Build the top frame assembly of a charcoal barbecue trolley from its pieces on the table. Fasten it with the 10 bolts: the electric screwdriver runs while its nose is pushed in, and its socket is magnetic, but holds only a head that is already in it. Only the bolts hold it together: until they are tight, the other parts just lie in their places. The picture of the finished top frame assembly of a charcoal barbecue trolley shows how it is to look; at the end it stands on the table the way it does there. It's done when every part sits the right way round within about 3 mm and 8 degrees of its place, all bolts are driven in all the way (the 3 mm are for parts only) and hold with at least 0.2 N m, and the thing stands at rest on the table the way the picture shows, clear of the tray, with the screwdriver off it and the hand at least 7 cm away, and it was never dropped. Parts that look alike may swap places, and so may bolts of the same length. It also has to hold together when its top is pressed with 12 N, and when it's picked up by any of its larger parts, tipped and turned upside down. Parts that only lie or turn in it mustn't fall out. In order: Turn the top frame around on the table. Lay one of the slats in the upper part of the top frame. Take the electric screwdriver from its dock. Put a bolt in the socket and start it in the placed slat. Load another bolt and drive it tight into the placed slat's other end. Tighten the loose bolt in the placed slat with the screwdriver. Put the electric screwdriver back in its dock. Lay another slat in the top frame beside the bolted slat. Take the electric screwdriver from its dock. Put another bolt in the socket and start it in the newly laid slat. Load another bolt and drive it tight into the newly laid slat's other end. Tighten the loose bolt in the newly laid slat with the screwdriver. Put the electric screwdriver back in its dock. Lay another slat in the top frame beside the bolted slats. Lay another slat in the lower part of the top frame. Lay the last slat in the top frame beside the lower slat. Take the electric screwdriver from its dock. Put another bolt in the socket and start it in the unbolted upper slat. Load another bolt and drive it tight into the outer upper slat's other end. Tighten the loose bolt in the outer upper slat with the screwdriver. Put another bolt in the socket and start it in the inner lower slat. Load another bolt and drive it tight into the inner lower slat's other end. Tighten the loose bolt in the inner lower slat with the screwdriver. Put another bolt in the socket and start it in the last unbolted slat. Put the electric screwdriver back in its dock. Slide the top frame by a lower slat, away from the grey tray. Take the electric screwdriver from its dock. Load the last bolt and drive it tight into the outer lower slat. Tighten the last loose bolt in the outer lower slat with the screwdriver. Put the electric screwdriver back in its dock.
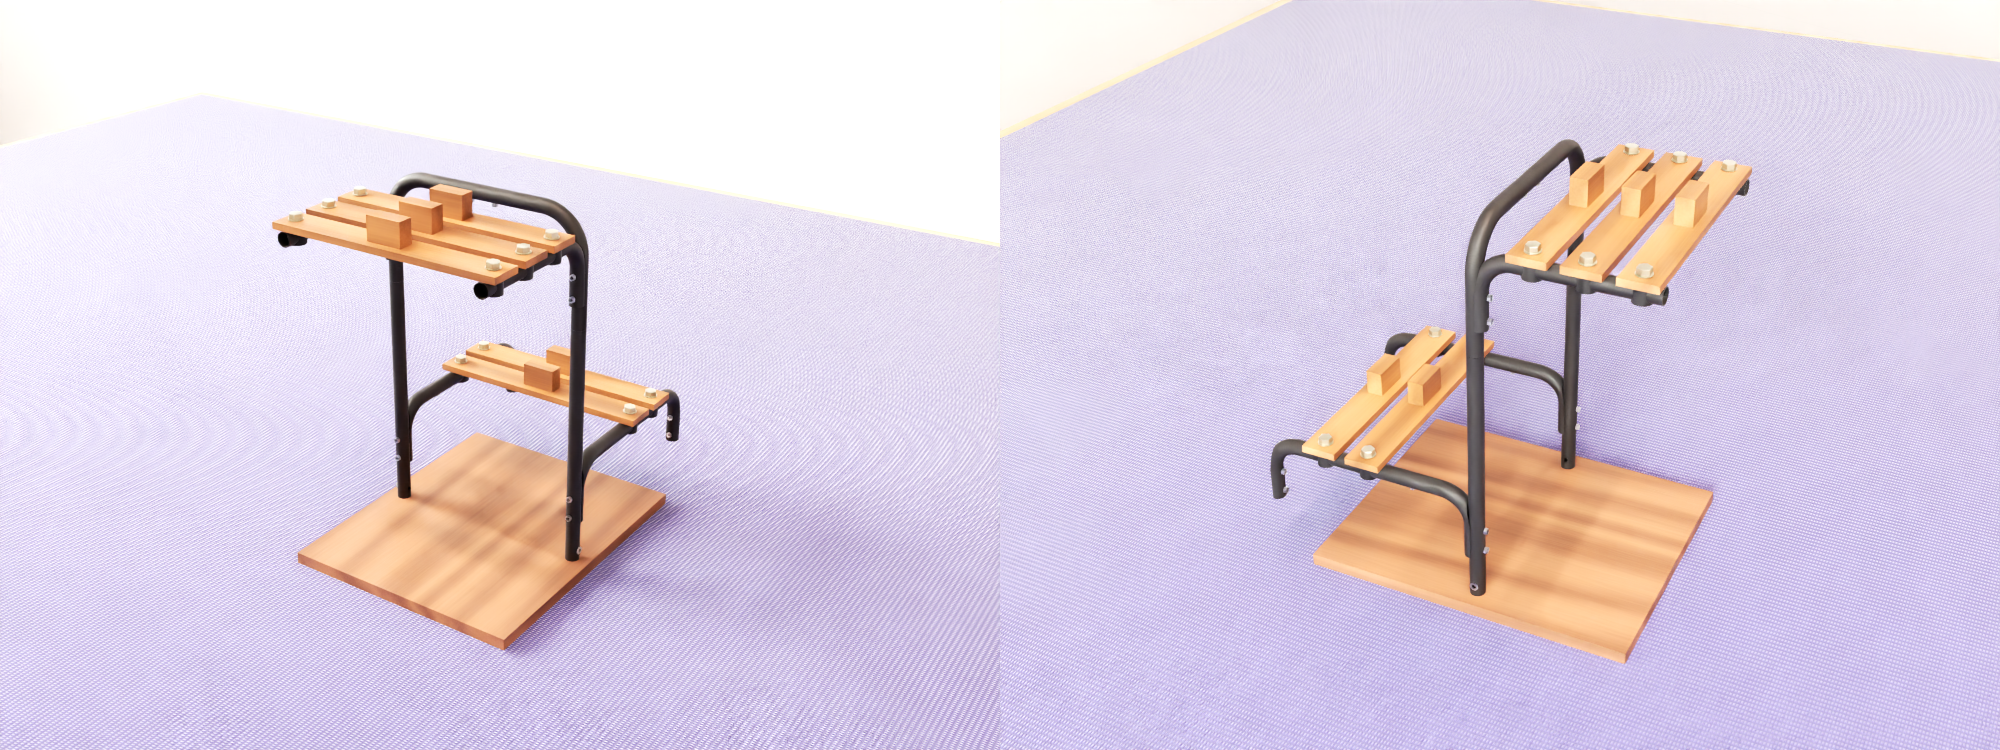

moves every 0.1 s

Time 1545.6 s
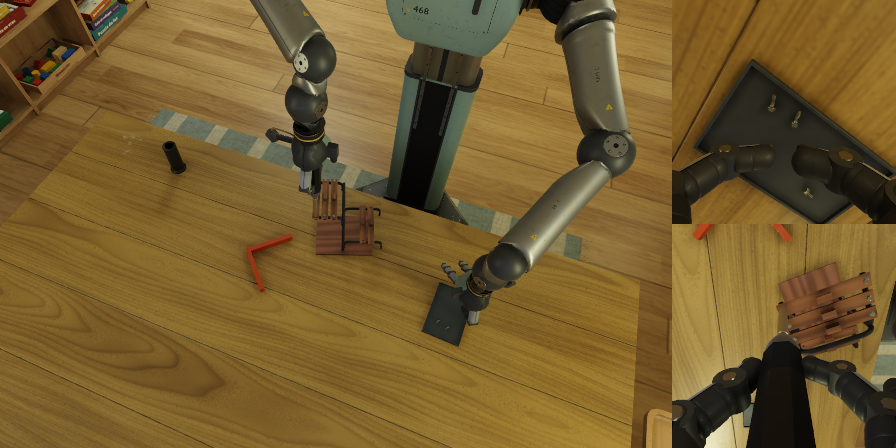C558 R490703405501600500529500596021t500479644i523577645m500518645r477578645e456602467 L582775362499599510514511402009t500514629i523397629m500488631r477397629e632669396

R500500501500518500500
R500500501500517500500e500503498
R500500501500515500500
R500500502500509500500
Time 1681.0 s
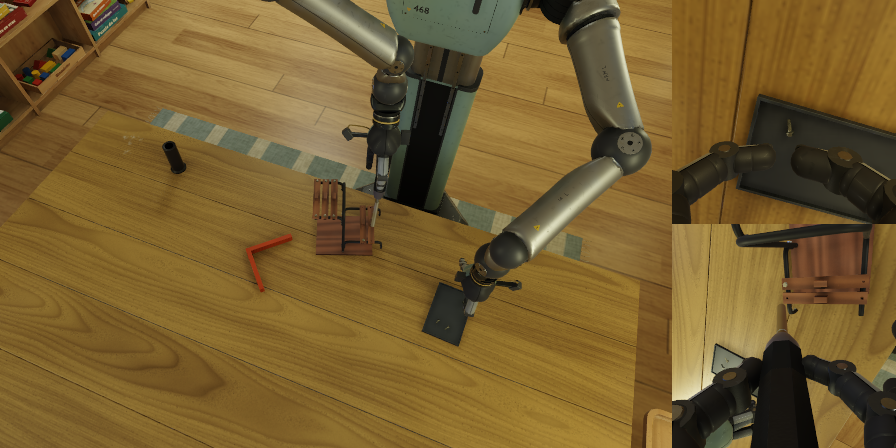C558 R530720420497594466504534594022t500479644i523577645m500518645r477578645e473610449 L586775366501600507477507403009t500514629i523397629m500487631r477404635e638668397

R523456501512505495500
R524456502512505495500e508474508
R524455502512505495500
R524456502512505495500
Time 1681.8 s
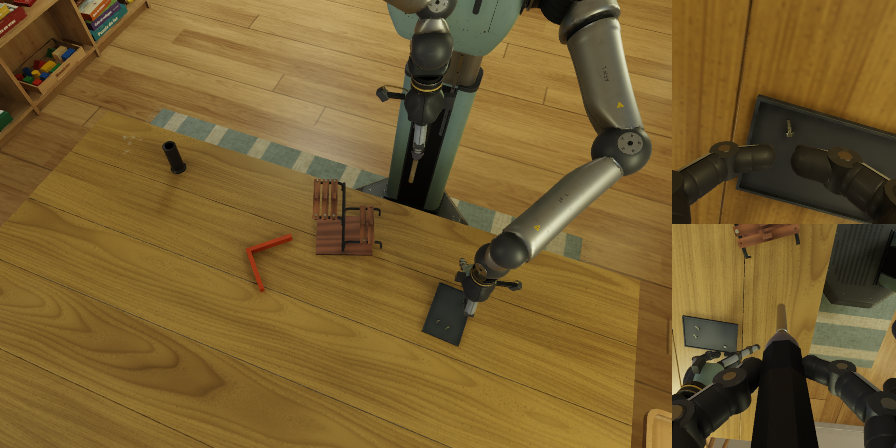C558 R548688421506600497519502598022t500479644i523577645m500518645r477578645e480593454 L586775366501600507477507403009t500514629i523397629m500487631r477404635e638668397

R503496501
hold
R499500502
R499500502
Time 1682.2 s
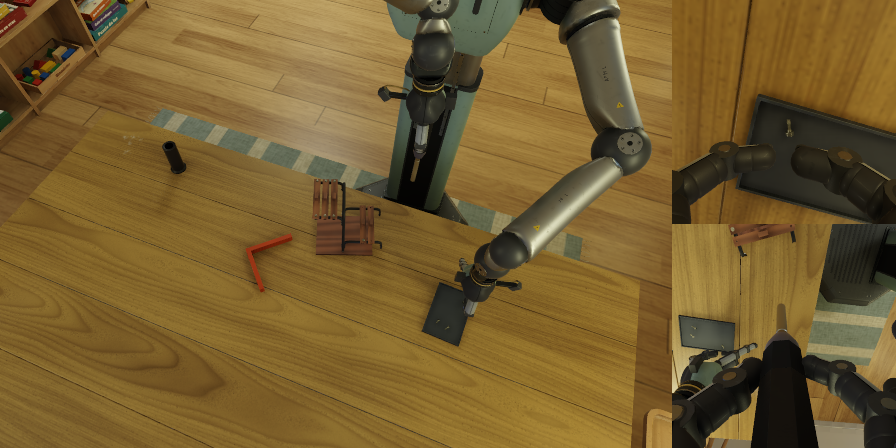C558 R548689422506600498519500598022t500479644i523577645m500518645r477578645e480593454 L586775366501600507477507403009t500514629i523397629m500487631r477404635e638668397

hold
hold
hold
Rm500470485
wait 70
Rm500470484
hold
hold
hold
hold
hold
hold
hold
hold
hold
hold
hold
hold
hold
hold
hold
hold
hold
hold
hold
hold
hold
hold
hold
hold
hold
hold
hold
hold
hold
hold
hold
hold
hold
hold
hold
hold
hold
hold
hold
hold
hold
hold
hold
L500502502
L501507502501499499500
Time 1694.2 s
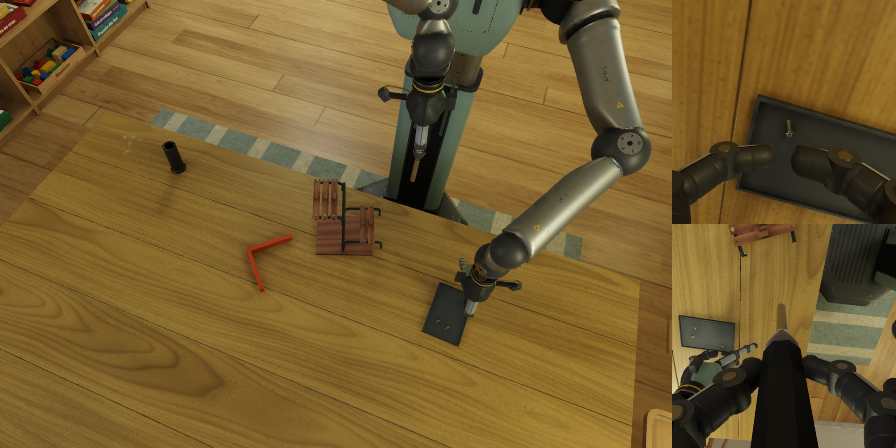C558 R548689421506600498519501598022t500479644i523577645m500518645r477578645e480593454 L586776366501600507477507403009t500514629i523397629m500487631r477404635e638668397

L501511501502499499500
L500513501502499500500
L501512501
L500508502
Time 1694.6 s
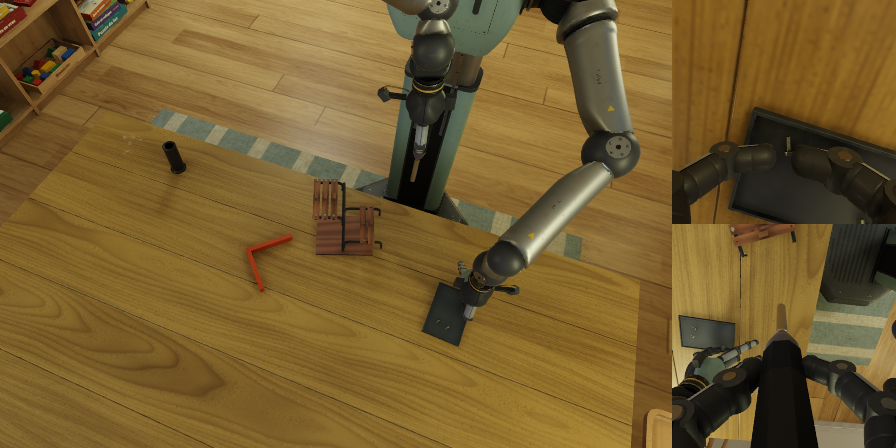C558 R548689421506600498519501598022t500479644i523577645m500518645r477578645e480593454 L587781366502599510479510403009t500514629i523397629m500487631r477404635e635671398

R500498502 L500504502
L500502502
hold
hold
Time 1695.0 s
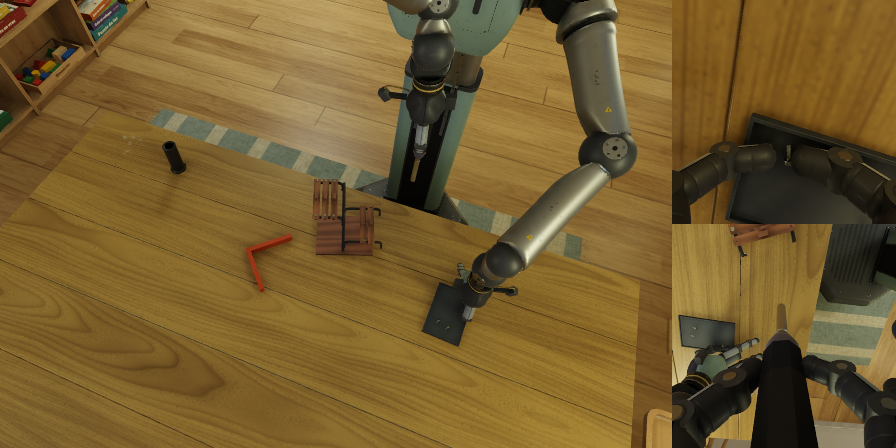C558 R548689422506600498519501598022t500479644i523577645m500518645r477578645e480593454 L587783367502599510479510403009t500514628i523397629m500487631r477404635e634672398

hold
hold
hold
hold
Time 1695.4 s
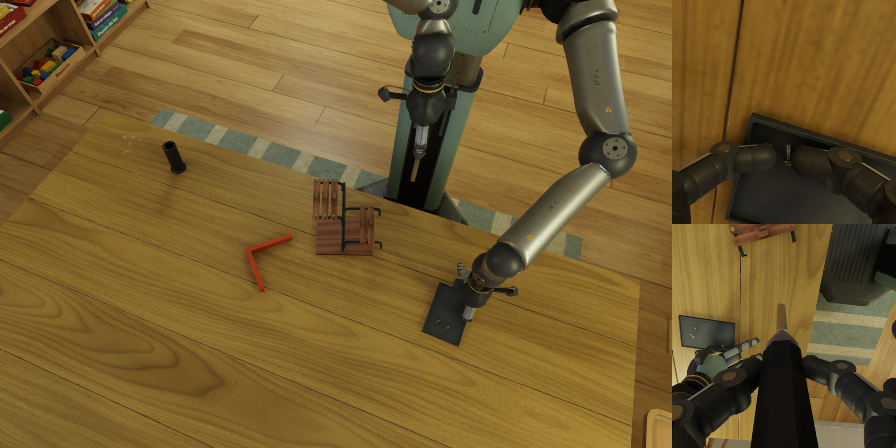C558 R548689421506600498519501598022t500479644i523577645m500518645r477578645e480593454 L587783367502600510479510403009t500514628i523397629m500487631r477404635e634672398

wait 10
L500499501
L500500500
L499502500
L499502501t500501501
L500502501
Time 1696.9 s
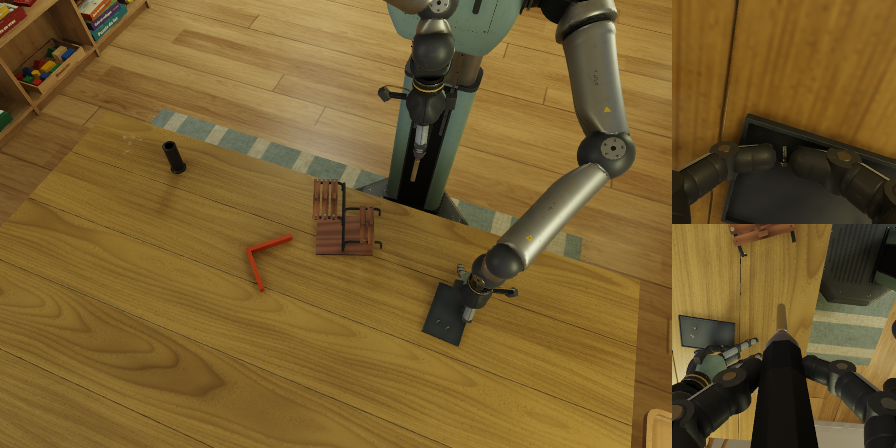C558 R548689422506600498519501598022t500479644i523577645m500518645r477578645e480593454 L587783366502600510479510403008t500513627i523397629m500487631r477404635e634672398

L500503502t500502502
hold
Lt500503503
Lt500504503
Lt500504504
Lt500505504
hold
Lt500505505
Lt500506505
hold
Lt500506505
Lt500502502m500501499r500493494
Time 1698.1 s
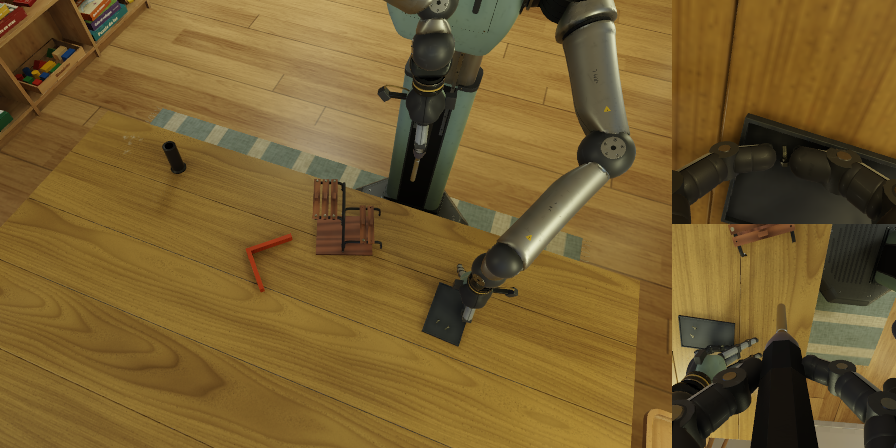C558 R548689422506600498519501598022t500479644i523577645m500518645r477578645e480593454 L586783366502600509479509403008t500513628i523397629m500487631r477404635e634672398

L500504502t500499500i500502501m500504498r500495496
Li500505504m500505498r500499499
L501505503t500499500i500506505m500505498r500504503
L501505503t500499501i500506505r500506505
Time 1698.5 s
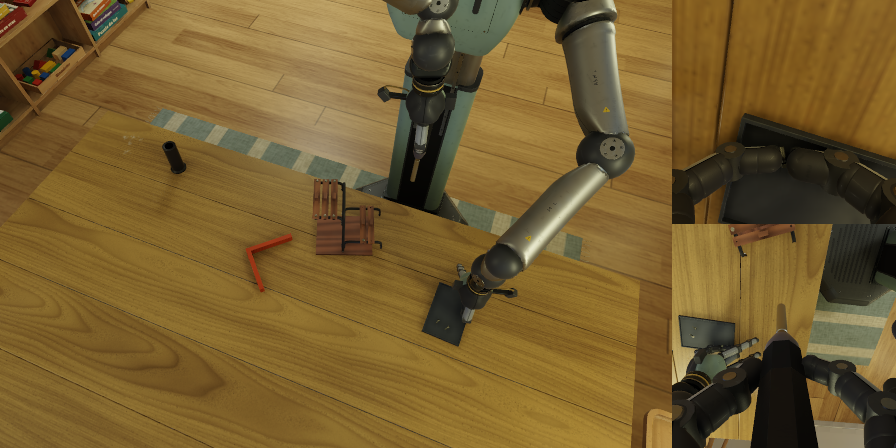C558 R548689422506600498519501598022t500479644i523577645m500518645r477578645e480593454 L586784366501600509479509403001t500511626i523402633m500492629r477403634e633672398

L501505503501500499500i500506505r500506505
Lt500499502i500507505m500502500r500506504
Li500507504r500503502
L502505504i500505503r500501501
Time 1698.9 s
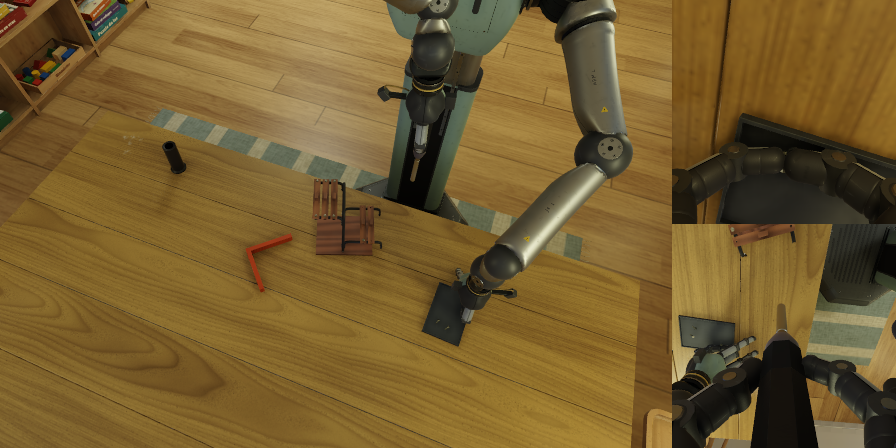C558 R548689422506600498519501598022t500479644i523577645m500518645r477578645e480593454 L586784365502600509479509403000t500509625i523410639m500493628r477411640e633672398

Li500506503
Rm500469484 Li500507504
hold
Li500507504
Li500506503m500502500
Rt500519493 Lt500499502
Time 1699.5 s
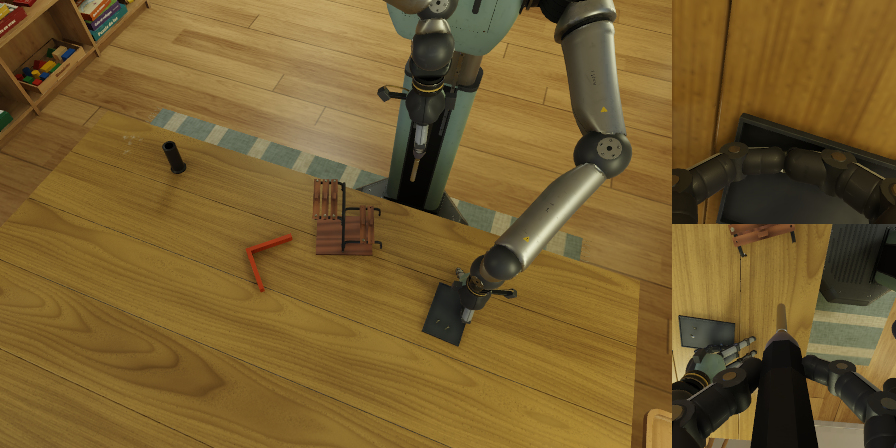C558 R548689422506600498519501598022t500479644i523577645m500518645r477578645e480593454 L586784366502600510479510403000t500509625i523414641m500493628r477410639e632673398

hold
Li500506503m500502499
Rt500520492m500470484
Li500506503
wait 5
L502504504
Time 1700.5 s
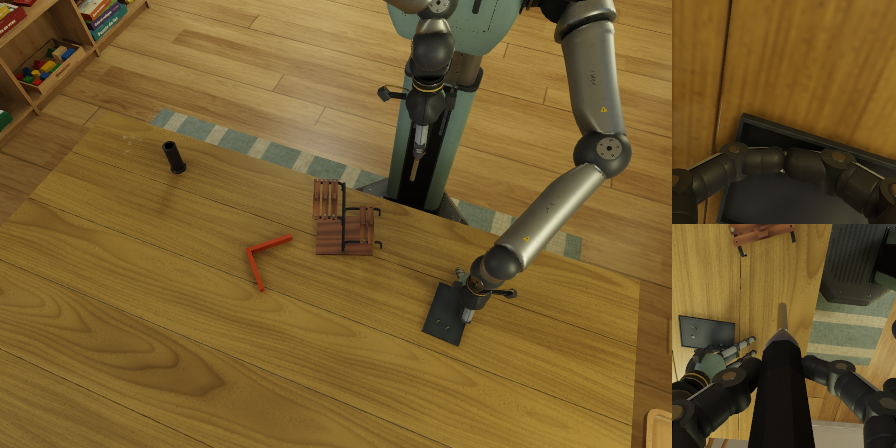C558 R548689422506600498519501598022t500478644i523577645m500518645r477578645e480593454 L586784366502600510479510403000t500509626i523414641m500493628r477410639e632672398

L502502503
L501498503
L501493503m500503499
L500487502499500500500t500499500
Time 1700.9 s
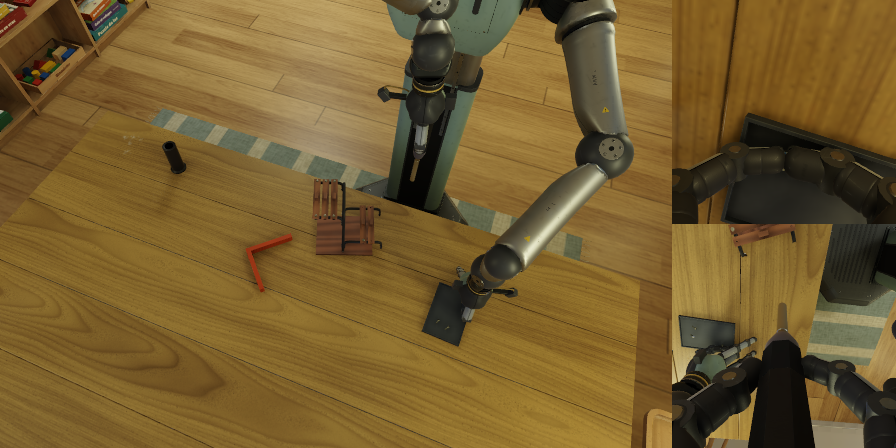C558 R548689421506600498519501598022t500478644i523577645m500518645r477578645e480593454 L586783366502599510479510403000t500509627i523418643m500494628r477410639e633672398

L500483502497500501500t500498499
L500482502496499501500
L500482503495499501500m500503499
L500485502495500501500
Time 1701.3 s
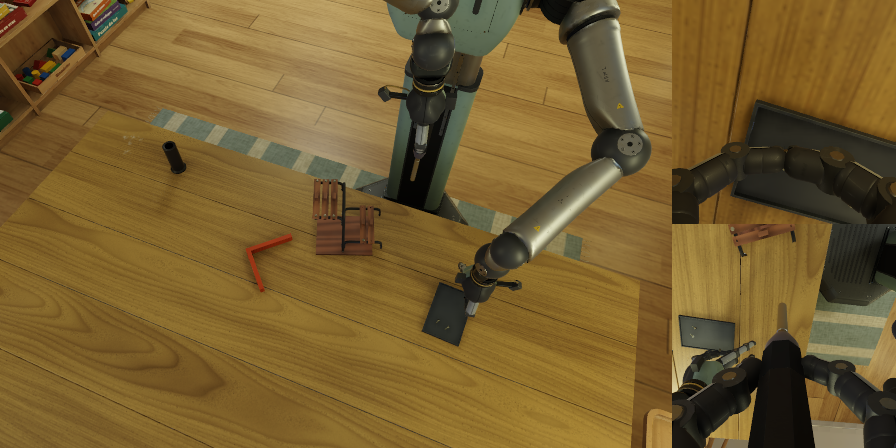C558 R548689422506600498519501598022t500478644i523577645m500518645r477578645e480593454 L587776366501600504480505402000t500509627i523420644m500494629r477410639e640669397

L500490501496500501500t500497499
L499494501
L499497501499499500500m500503499
hold
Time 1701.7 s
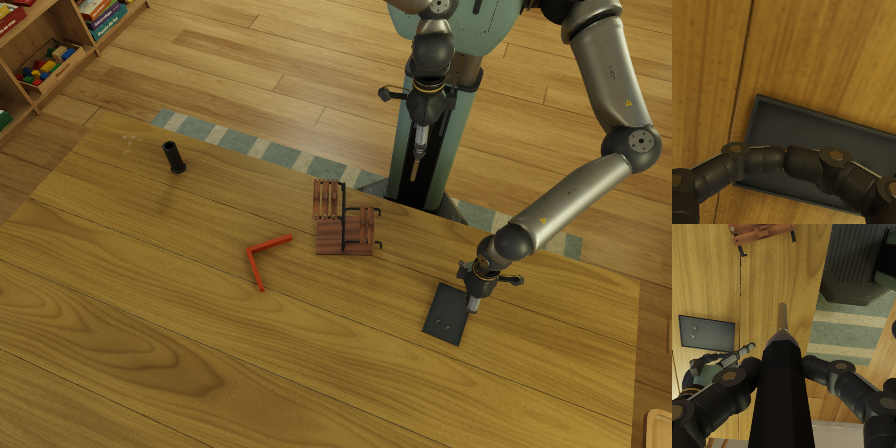C558 R548689421506600498519501598022t500478644i523577645m500518645r477578645e480593454 L587773366500600501480501402000t500508628i523420644m500494629r477410639e643667398

hold
Lt500497498
hold
hold
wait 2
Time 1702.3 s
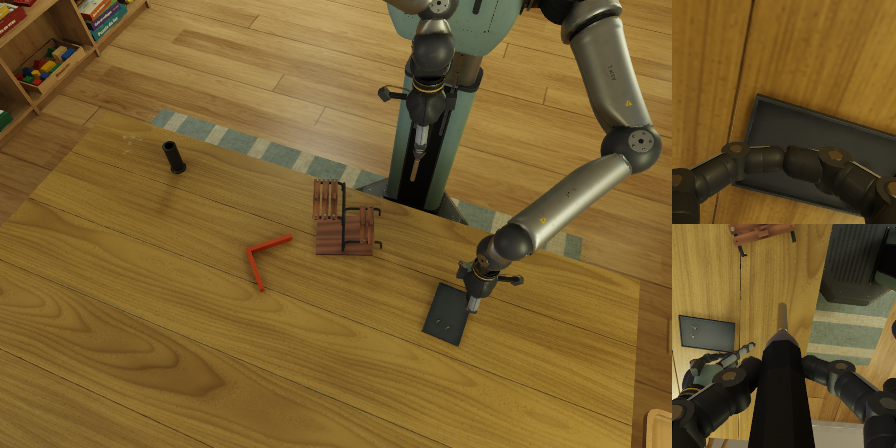C558 R548689421506600498519501598022t500478644i523577645m500518645r477578645e480593454 L587773366500600501481501402000t500508628i523420644m500494629r477410639e643667398

hold
Lm500503499
Li500498499r500499499
hold
Li500497499
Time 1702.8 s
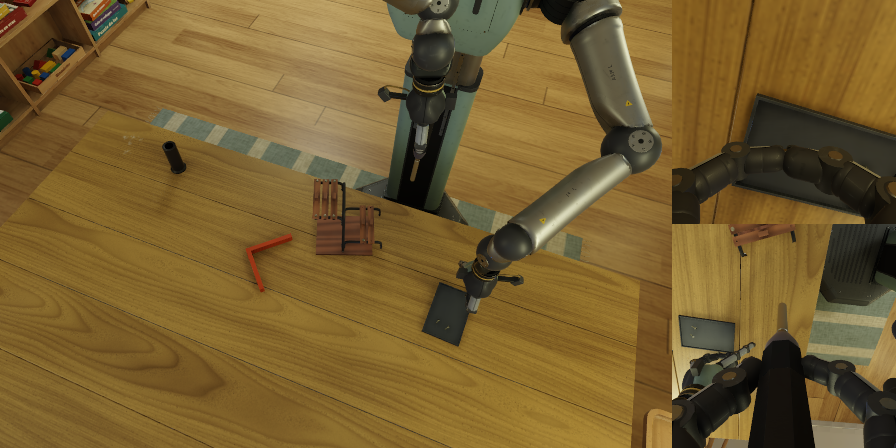C558 R548689421506600498519501598022t500478644i523577645m500518645r477578645e480593454 L587773366500600501481501402000t500508628i523418643m500494630r477410639e643667398

L500498502500500501500m500502500r500501501
L499498503r500503502
L498496505500500503500t500497498r500501501
L496494507501500505500r500499499
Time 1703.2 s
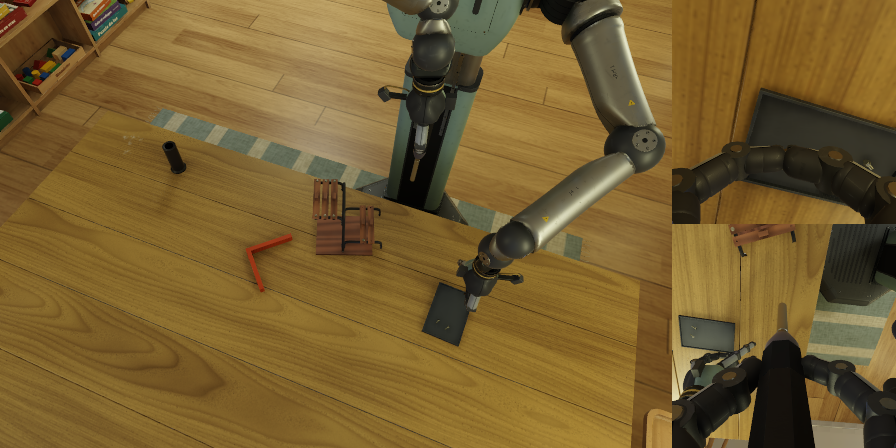C558 R548689421506600498519501598022t500478644i523577645m500518645r477578645e480593454 L586772367497600501481500402000t500508628i523416643m500494630r477410640e645667398

L496493508501500506500
L494493510501500507500r500498499
L494492511502500509500
L493491512502501509500
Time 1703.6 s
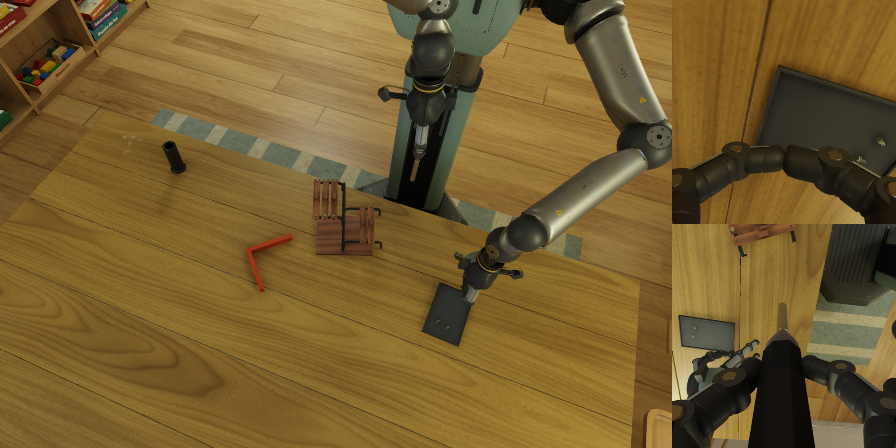C558 R548689421506600498519501598022t500478644i523577645m500518645r477578645e480593454 L583769371485599503480500402000t500508628i523416643m500494630r477411640e651667400

L493490511502500509500
L493491511502500509500
L494492511502500509500
L493491511502500509500
